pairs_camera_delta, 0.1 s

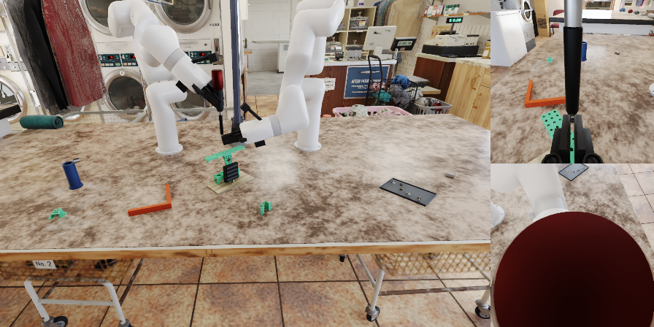R -100 -214 898, 72 66 22, -14 45 -88, 29. L -56 -87 963, -96 27 1, -12 -45 88, 3. Camera 525, -3 -89 -45

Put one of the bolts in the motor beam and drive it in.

R: position x=+0 y=+1 z=+1 rotation rx=-0.1 ry=+0.0 rz=+0.1 grip=-29 | L: position x=-1 y=-4 z=-3 rotation rx=-0.1 ry=+0.0 rz=+0.2 grip=-1
